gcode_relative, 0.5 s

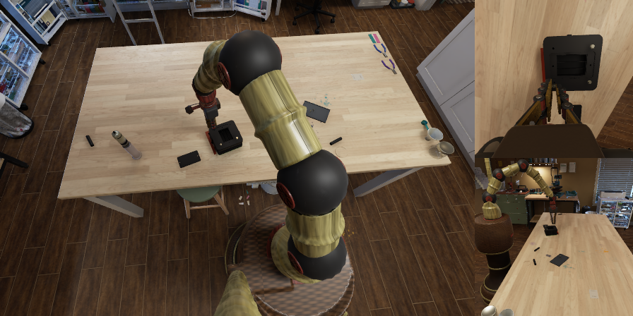R 606 254 113, 3 -1 -100, -95 -32 -2, 8. Base. Camera 39 190 965, 41 -4 -91, -9 -100 0

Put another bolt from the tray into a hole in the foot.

G91 G1 X-0.1 Y0.5 Z-6.9 A-1.9 B-1.1 C0.0 S5.3
